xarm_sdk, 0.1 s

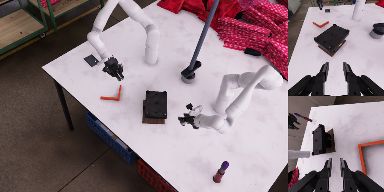R 456 -248 176, -3 74 -67, 41 -61 -68, 21. L 420 264 201, -13 -73 -67, -98 18 0, 37. Camera 1298 722 1573, -47 -42 -78, -69 72 3
right.set_servo_cartesian([455.6, -247.8, 175.5, -134.6, -16.4, 17.7])
right.set_gripper_position(208)
left.set_servo_cartesian([420.0, 263.9, 200.7, -179.7, -47.9, -100.3])
left.set_gripper_position(371)

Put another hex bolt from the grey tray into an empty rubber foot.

right.set_servo_cartesian([449.1, -275.2, 173.1, -138.8, -16.1, 9.9])
left.set_servo_cartesian([420.0, 263.7, 200.8, -179.8, -47.9, -100.4])
